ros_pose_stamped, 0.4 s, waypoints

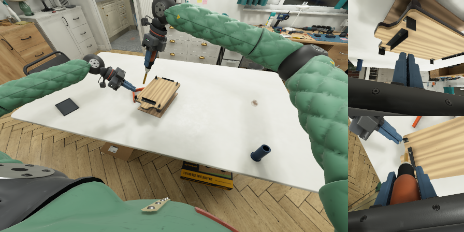R 669 275 317, -12 37 -92, 95 -22 -22, 34. L 640 383 166, 23 -65 -72, 97 18 15, 2. Camera 138 24 606, 63 15 -76, 24 -97 0
right_pose: {position: {x: 0.6688, y: 0.2751, z: 0.3171}, orientation: {x: -0.779, y: -0.595, z: -0.063, w: 0.187}}
right_gripper: {position: 0.0343}
left_pose: {position: {x: 0.6395, y: 0.3827, z: 0.1655}, orientation: {x: 0.612, y: 0.697, z: -0.182, w: 0.326}}
left_gripper: {position: 0.0018}

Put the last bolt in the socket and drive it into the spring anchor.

right_pose: {position: {x: 0.6742, y: 0.2723, z: 0.3081}, orientation: {x: -0.769, y: -0.585, z: -0.077, w: 0.246}}
right_gripper: {position: 0.0000}
left_pose: {position: {x: 0.6446, y: 0.3650, z: 0.1703}, orientation: {x: 0.538, y: 0.747, z: -0.222, w: 0.322}}
left_gripper: {position: 0.0000}
